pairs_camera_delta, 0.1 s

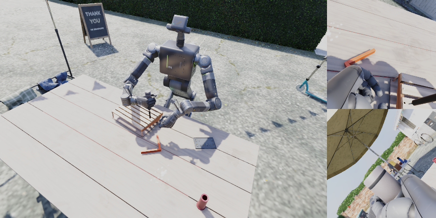R -38 -80 1106, 93 -29 21, 33 48 -81, 0, tips 36 63 103, 20 35 72, 5 35 73, -9 29 69, -20 28 68. L -30 86 1171, -67 11 73, 33 -84 43, 4, tips 17 -33 106, 18 -62 108, 6 -44 74, -10 -40 66, -21 -39 59. Base. Camera 948, 5 -76 -65

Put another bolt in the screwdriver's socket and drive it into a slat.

R: position x=-7 y=+8 z=+11 rotation rx=-0.7 ry=-1.6 rz=+0.2 thumb thumb_x=-2 thumb_y=+11 thumb_z=-7 index index_x=+2 index_y=+10 index_z=-17 middle middle_x=+0 middle_y=+5 middle_z=-23 ring ring_x=-2 ring_y=+13 ring_z=-19 little little_x=-1 little_y=+12 little_z=-20 | L: position x=-3 y=+0 z=+1 rotation rx=+0.1 ry=+0.1 rz=-0.6 grip=-1 index index_x=+0 index_y=+0 index_z=+0 middle middle_x=+0 middle_y=+0 middle_z=-1 ring ring_x=+0 ring_y=-1 ring_z=+0 little little_x=+0 little_y=+0 little_z=+0 | base forward=+0 left=+0 turn_left=+0.0
